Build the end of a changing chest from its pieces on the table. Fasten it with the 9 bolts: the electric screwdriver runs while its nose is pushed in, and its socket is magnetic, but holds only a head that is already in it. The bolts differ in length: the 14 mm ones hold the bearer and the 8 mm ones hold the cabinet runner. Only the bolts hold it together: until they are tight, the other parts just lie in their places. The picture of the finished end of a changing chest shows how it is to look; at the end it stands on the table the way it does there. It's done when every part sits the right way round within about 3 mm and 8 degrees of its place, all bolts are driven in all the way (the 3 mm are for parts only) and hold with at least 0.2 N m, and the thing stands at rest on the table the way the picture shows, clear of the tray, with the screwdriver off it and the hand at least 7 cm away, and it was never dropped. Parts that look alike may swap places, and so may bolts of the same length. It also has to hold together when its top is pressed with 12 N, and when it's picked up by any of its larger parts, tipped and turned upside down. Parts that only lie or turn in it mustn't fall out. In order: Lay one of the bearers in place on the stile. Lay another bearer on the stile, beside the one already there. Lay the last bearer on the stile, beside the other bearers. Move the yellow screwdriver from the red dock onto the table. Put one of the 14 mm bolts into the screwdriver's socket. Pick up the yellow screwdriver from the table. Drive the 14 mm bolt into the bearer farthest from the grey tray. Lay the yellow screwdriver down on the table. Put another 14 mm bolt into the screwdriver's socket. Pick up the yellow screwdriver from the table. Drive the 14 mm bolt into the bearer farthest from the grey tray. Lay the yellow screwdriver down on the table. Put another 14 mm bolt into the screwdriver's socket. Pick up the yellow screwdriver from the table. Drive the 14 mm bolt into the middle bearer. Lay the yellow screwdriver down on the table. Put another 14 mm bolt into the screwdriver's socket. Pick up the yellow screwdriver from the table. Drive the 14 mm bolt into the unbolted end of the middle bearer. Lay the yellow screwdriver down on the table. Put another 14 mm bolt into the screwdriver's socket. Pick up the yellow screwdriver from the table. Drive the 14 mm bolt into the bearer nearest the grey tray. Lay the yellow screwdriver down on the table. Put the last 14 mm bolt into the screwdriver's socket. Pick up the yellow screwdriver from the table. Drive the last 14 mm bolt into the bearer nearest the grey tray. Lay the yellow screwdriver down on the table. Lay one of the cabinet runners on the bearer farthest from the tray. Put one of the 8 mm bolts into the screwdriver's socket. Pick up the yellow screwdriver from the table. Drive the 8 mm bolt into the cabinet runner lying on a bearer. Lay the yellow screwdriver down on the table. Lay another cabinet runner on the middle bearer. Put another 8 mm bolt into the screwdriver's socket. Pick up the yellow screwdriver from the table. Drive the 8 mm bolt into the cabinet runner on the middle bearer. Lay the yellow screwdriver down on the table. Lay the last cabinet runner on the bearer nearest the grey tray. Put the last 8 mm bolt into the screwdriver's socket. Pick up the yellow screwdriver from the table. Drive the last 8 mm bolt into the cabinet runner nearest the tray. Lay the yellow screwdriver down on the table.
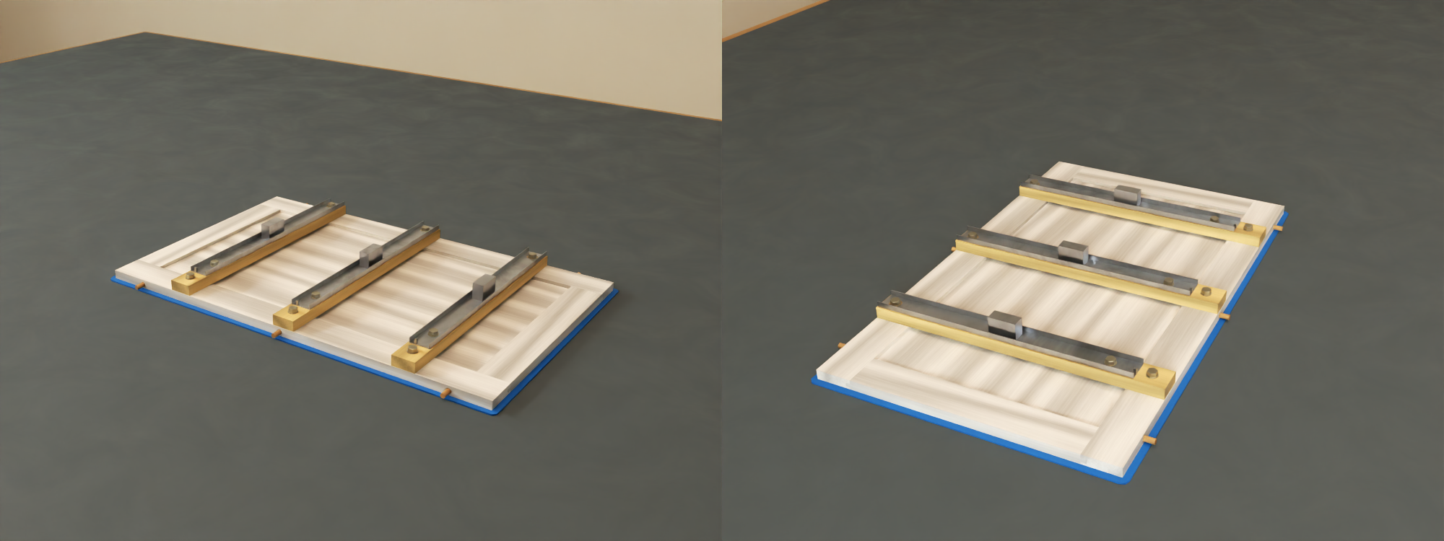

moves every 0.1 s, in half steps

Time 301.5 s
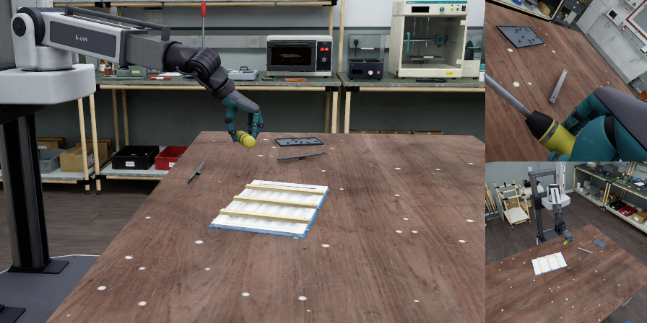C515 R499576603501600499595499532027t516523622i519566623m504565623r488565619l473561608e452522603

B503474500
B503468500
B504463500
Rt500538484 B506458500
B506454500
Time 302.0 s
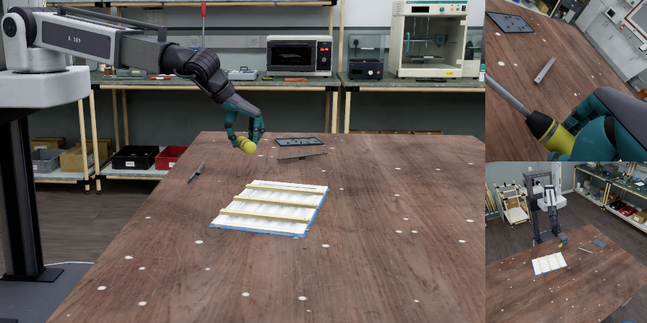C515 R499576588501600499595499532027t516523622i519566623m504565623r488565619l473561608e452522585

B506449500
B507445500
Rt501538483i501477493m500489496 B507442500
B508437500
B508434500
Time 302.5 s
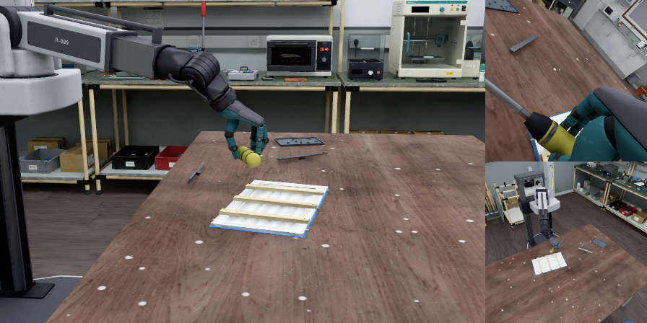C515 R500576555501600499595499532028t515523622i521565623m504565623r488565619l473562608e453522555

Ri499478493 B508432500
B509431500
B509428500
B509427500
B509425500
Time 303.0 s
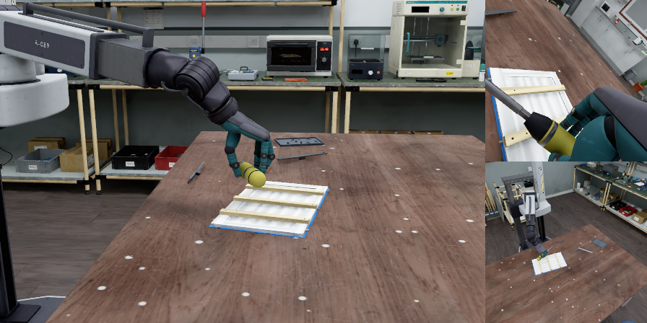C515 R501576517501600500595499532028t515523622i521565623m504565623r488565619l473562608e454522517

B509425500
B509425500
B510425501
B509426501
B509427500
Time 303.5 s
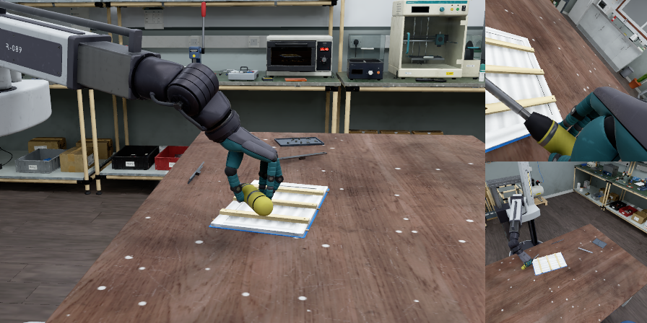C515 R502576477501600500595499532028t515523622i521565623m504565623r488565619l473562608e455522477

B509428500
Rt502539483 B508431500
B508433500
B508436500
B508439500
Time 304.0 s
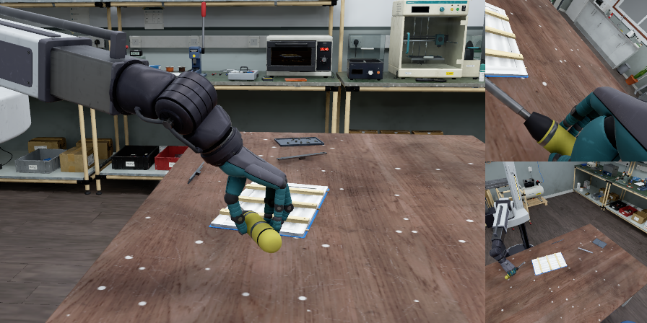C515 R503576440501600500595499532028t515523622i521565623m504566623r488565619l473562608e456522440

B507442500
B506447500
B506451500
B506455500
B505460500
